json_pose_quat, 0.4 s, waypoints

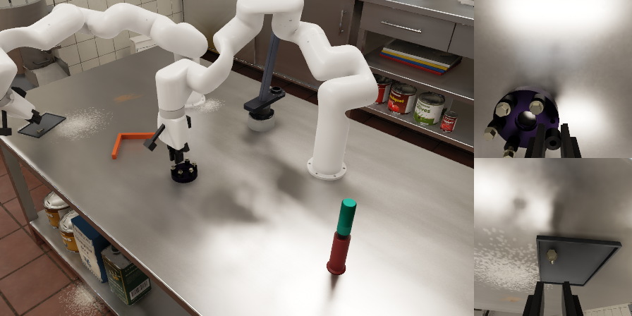R 604 -543 71, -54 -20 -82, 42 -91 -5, 19. L 396 -13 63, 0 0 -100, 0 -100 0, 16. Camera 1080 887 861, -59 -55 -59, -68 73 0
{"right": {"position": [0.604, -0.543, 0.071], "rotation": [0.041, 0.930, 0.212, -0.298], "gripper": 0.019}, "left": {"position": [0.396, -0.013, 0.063], "rotation": [0.002, 1.000, 0.002, 0.000], "gripper": 0.016}}

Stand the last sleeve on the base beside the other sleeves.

{"right": {"position": [0.603, -0.540, 0.044], "rotation": [0.042, 0.929, 0.216, -0.298]}, "left": {"position": [0.398, -0.013, 0.047], "gripper": 0.008}}
